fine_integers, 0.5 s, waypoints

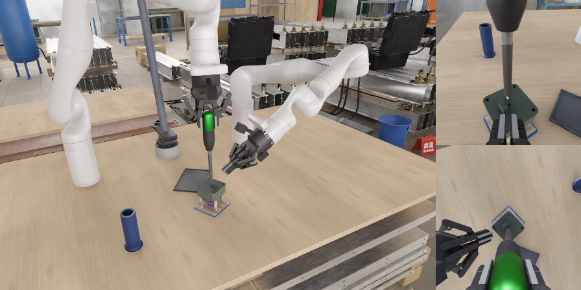R 426 4 289, 2 -1 -100, -27 -96 0, 32. L 430 67 126, -5 -84 -54, -100 7 0, 4. Camera 1184 -330 605, -82 39 -43, 45 89 -3
42644,413,28946,31063,-4204,342,3218,43035,6710,12595,15566,-16652,8488,355

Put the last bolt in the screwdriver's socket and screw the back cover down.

42463,424,28336,31064,-4202,345,40,42886,5677,11437,15567,-16652,8488,677
